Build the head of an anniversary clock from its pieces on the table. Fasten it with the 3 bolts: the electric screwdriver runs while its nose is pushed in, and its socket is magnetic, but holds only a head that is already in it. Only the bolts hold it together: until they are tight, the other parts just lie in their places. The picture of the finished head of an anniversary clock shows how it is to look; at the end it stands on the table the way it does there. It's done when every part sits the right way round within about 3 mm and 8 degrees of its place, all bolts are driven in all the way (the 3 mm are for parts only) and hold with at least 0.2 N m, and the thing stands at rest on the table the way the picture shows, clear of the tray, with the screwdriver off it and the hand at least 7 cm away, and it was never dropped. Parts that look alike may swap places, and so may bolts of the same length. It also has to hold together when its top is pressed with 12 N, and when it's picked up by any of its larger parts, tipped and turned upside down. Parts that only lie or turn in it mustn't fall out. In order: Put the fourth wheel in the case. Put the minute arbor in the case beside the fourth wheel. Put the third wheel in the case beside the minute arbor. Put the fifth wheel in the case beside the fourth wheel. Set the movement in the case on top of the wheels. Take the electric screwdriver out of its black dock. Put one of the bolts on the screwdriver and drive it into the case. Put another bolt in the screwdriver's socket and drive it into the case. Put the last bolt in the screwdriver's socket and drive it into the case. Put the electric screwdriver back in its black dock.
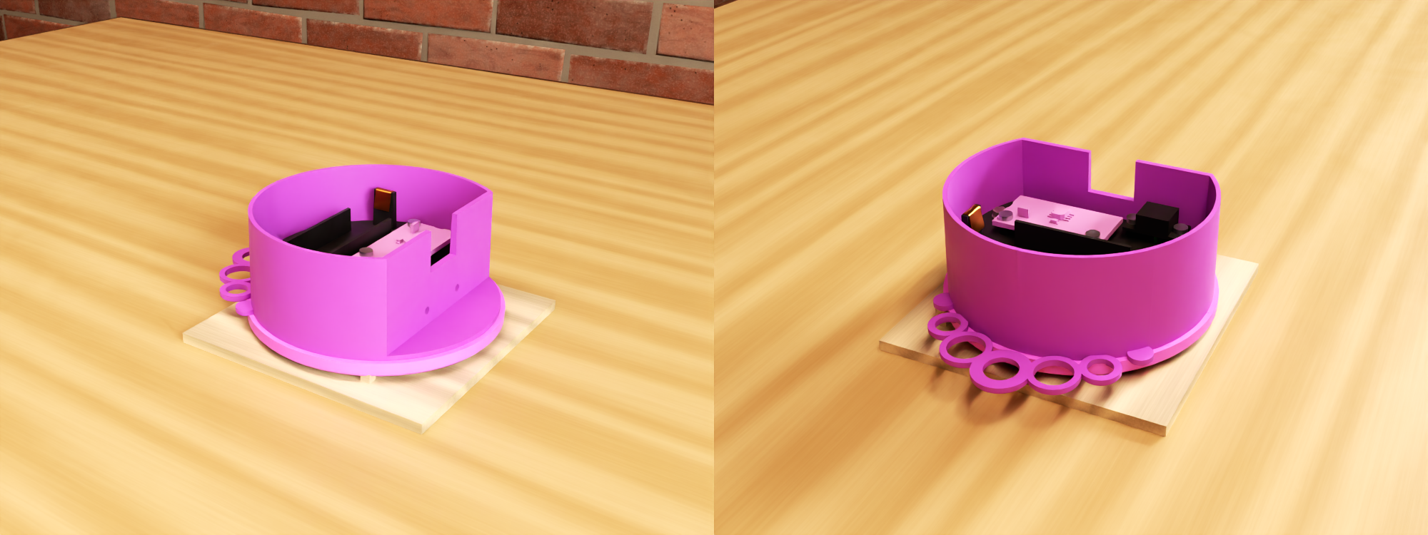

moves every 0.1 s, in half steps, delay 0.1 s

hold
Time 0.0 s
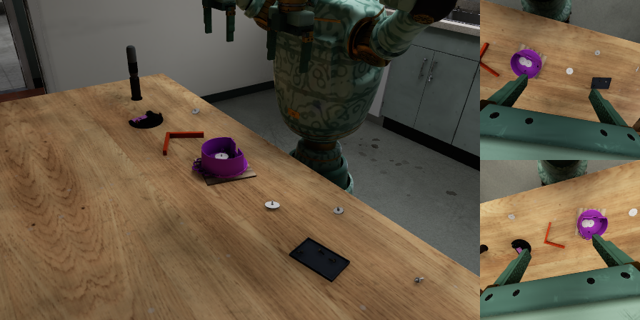C531 R487571550500600500556500417110e466525619 L530572486500600500556500417110e595528455

L502500501
hold
R502498501
L500498500
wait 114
R502496501 L502496501
R502484501 L503484502
R503468502499500502500e504476501 L503466502499500502500e512456514
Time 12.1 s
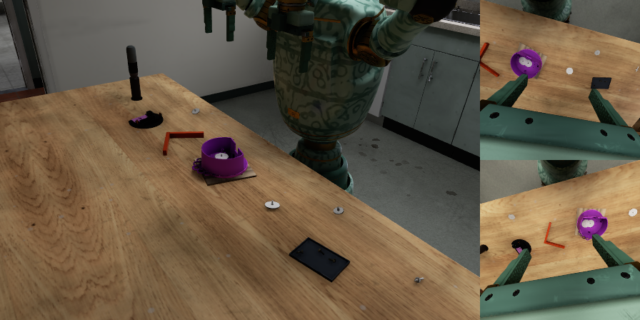C531 R487571550500600500556500417110e466524619 L530572486500600500556500417110e596526456

R503456502e506462502 L503454502e510444513
R503456502e506458502 L503454502e507442511
R500470500 L500472500e502456507
R497488498501500498500 L497488498501500498500
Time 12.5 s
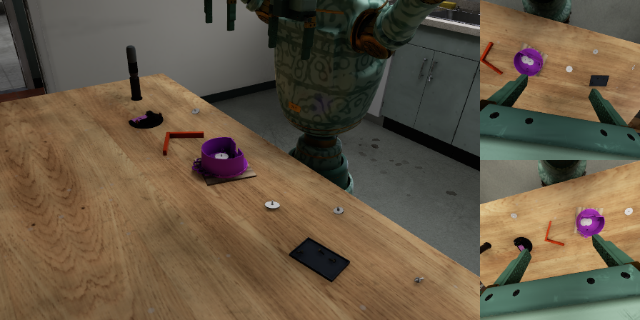C531 R488563551500600500556500417110e467518620 L531564486499600499556500417110e597517459

hold
hold
hold
hold
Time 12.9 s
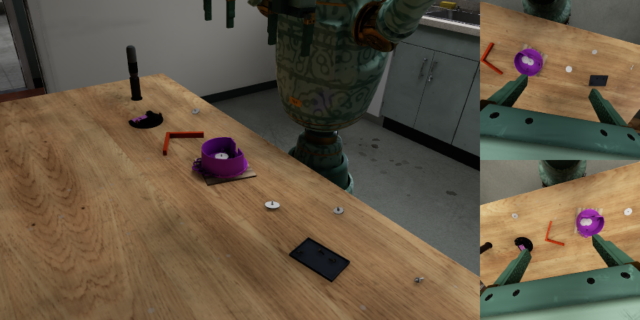C531 R487562550501600501556500417110e468516620 L530563486500600500556500417110e597515459

L502498501
hold
hold
hold
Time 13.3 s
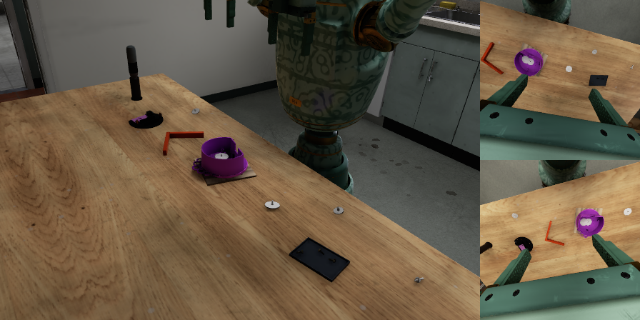C531 R487562550500600500556500417110e468516620 L530562486500600500556500417110e597515459

hold
hold
R499500502500500500460
R497508508500506500460
R493520515503514500460
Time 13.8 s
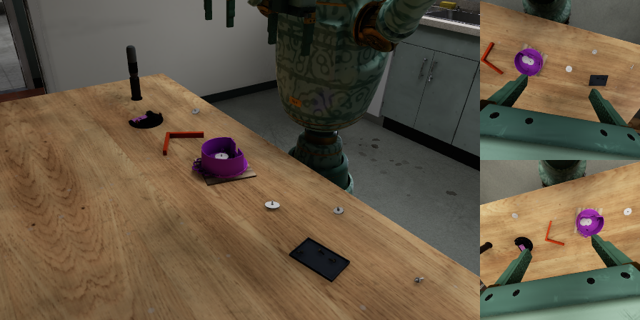C531 R487562550500600500556500417092e468516620 L530562486500600500556500417110e597515459

R486536527504524498460
R480552538507534498460
R474568548510544497482
R471578556510550497500
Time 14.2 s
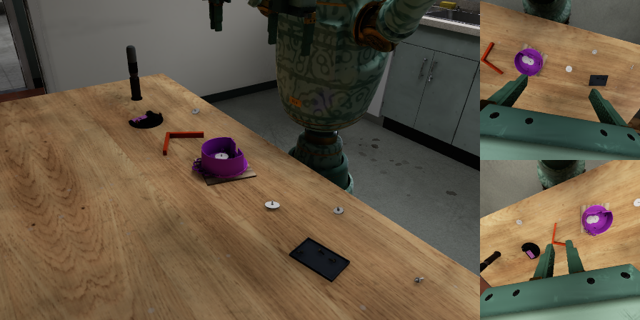C531 R484569555502600503542502409021e465520624 L530562486500600500556500417110e597515459

R469580558510552497500
R470582560511554499500
R468584559513554500500
R469584558514554501500
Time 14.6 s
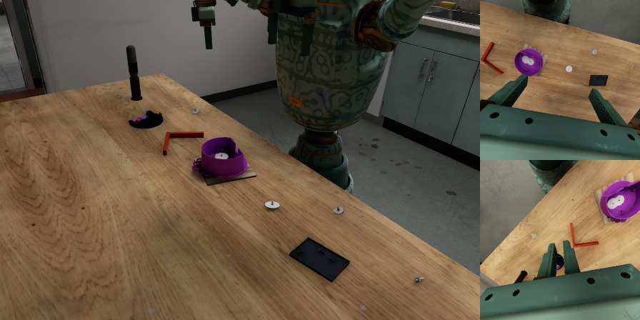C531 R477586567506599509505509401013e461531634 L530562486500600500556500417110e597515459

R471584559514552501500
R471582559513552503500
R471582559515552504500
R470580560516552505500
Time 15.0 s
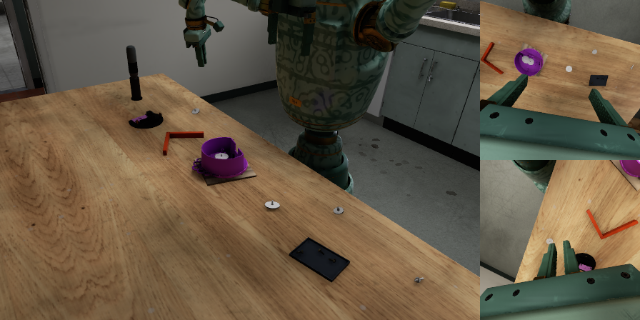C531 R471604579511598516467519408013e460541643 L530562486500600500556500417110e597515459

R470582560516552505500
R469582562515552507500
R470582560517550508500
R468582559518550509500
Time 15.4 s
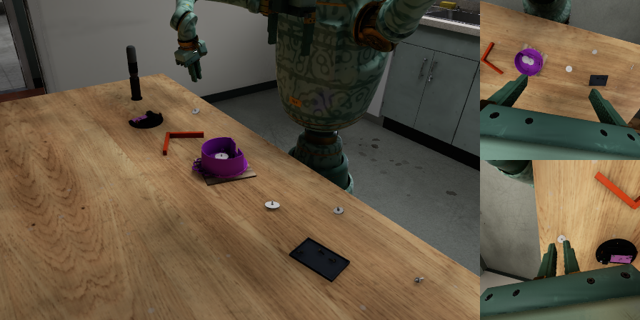C531 R464622592515596523434527430013e461550650 L530562486500600500556500417110e597515459

R472582557517548508500
R475578554514542508500 L500500500
R484568546512532507500
R491556534509524507500
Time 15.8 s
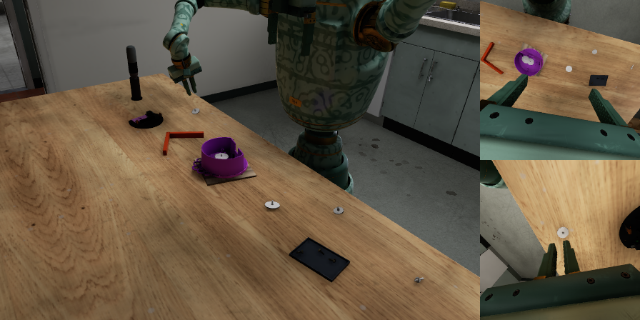C531 R458639605519594528413530460013e462558654 L530562486500600500556500417110e597515459

R497538520505514504500
R500522510
R502510504
R502502501500500503500
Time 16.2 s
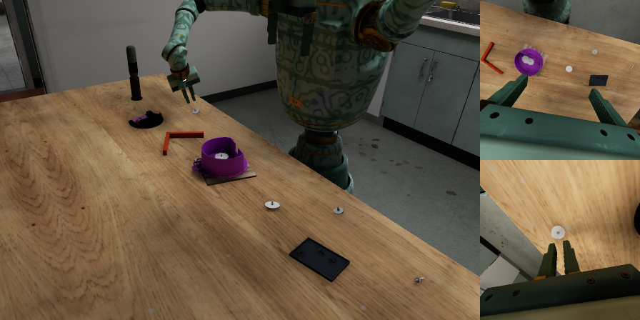C531 R457649610520593530408529472013e462563655 L530562486500600500556500417110e597515459

hold
R500498500500500500500
hold
hold
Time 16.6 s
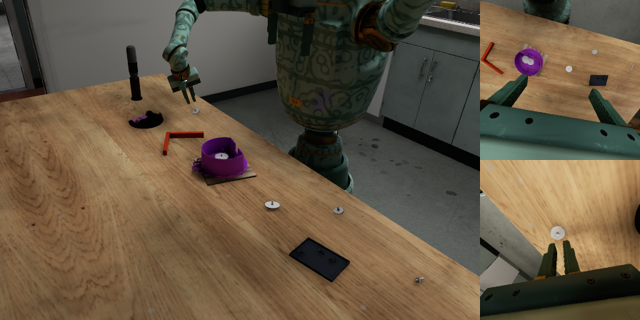C531 R457649610519593531408528472013e462563655 L530562486500600500556500417110e597515459

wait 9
R502500501
R504508501498500499500
R508518503497500498500
R511530509497502495500
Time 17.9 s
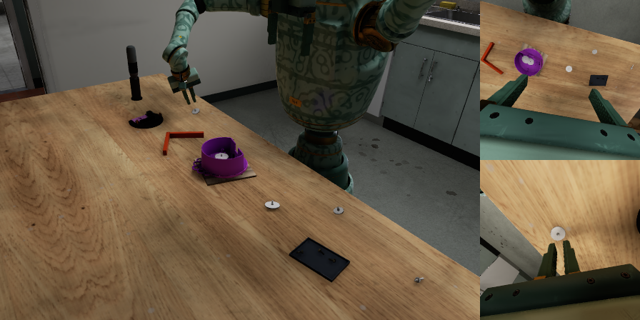C531 R458651610521593530409529472013e462564655 L530562486500600500556500417110e597515459

R513538513497502495500
R511536512
R510528510498500499500
R505518507
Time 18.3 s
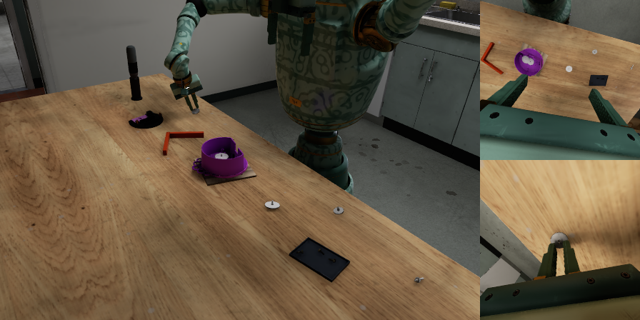C531 R460657612523593528409531472013e463566656 L530562486500600500556500417110e597515459

R502510504
R502502501
hold
hold
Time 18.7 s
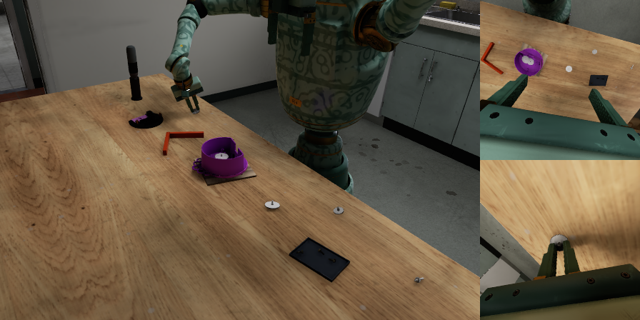C531 R460659613523593528409531472013e463568656 L530562486500600500556500417110e597515459

hold
Re505512507
R502502501500500500487
hold
hold
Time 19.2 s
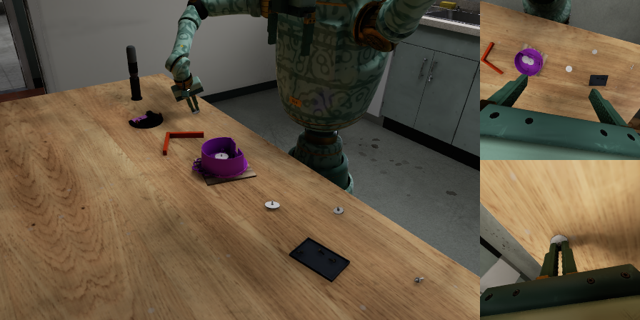C531 R460659613524593528409531472005e464569657 L530562486500600500556500417110e597515459

hold
hold
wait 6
Re503508505
hold
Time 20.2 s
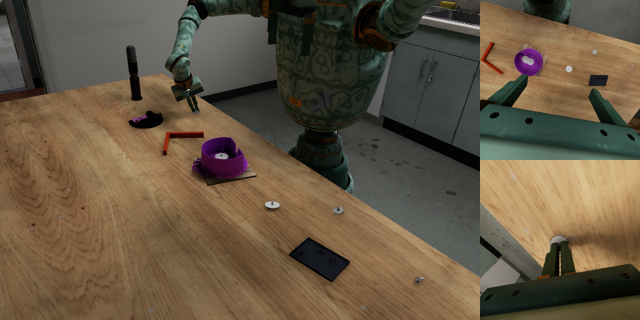C531 R460659613524593528409531472005e464569657 L530562486500600500556500417110e597515459

hold
hold
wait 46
R500500500 L502500497500496500460
R500496500 L509504489500488500460
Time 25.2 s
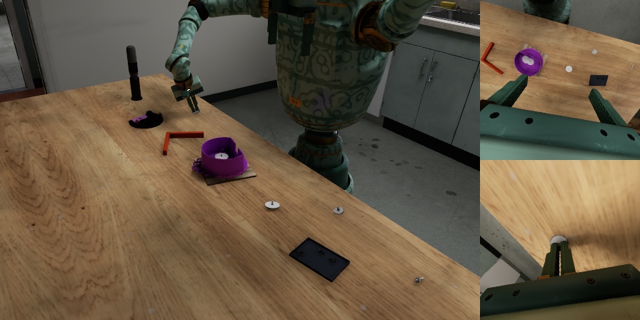C531 R460659613524593528409531472005e464570657 L530562486500600500556500417110e597515459

R500488500 L520510478500476500460
R502478497 L534520461500462500460
R506466489499500502500 L546528445500446500461
R509456476 L555536431500434500500e565546480
